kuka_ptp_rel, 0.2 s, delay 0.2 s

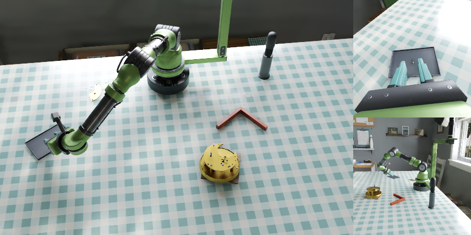R joints 19 62 -31 75 -48 74 -83, 285 -430 799, -60 -51 -62, -64 76 0, 32. Camera 1229 -98 1974, -64 7 -76, 11 99 0

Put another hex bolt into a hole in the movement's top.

PTP_REL {A1 -1.58, A2 -0.02, A3 -0.79, A4 2.00, A5 -1.15, A6 -2.10, A7 2.14}
GRIP(11.6)
